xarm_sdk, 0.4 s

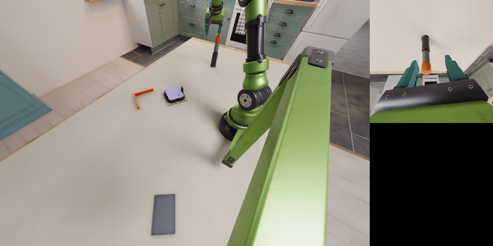R 370 -394 1008, 11 -37 -92, 96 27 0, 64. Camera 21 439 1297, 33 -49 -81, -83 -56 0
arm.set_servo_cartesian([369.8, -394.5, 1008.2, 179.9, 22.7, 105.7])
arm.set_gripper_position(577)

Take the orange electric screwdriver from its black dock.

arm.set_servo_cartesian([364.1, -467.1, 1013.4, 179.8, 23.2, 111.0])
